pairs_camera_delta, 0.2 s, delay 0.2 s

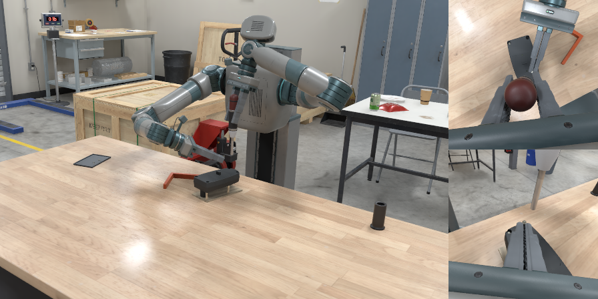R -15 35 1828, 88 37 31, 20 31 -93, 2. L 27 -112 1770, -30 95 13, -56 -28 78, 33. Camera 730, 3 -95 -31

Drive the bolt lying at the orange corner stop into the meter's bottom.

R: position x=-80 y=-45 z=-29 rotation rx=+1.5 ry=+14.7 rz=-10.9 grip=-2 | L: position x=-47 y=-85 z=-31 rotation rx=-0.5 ry=+0.0 rz=+0.1 grip=-18
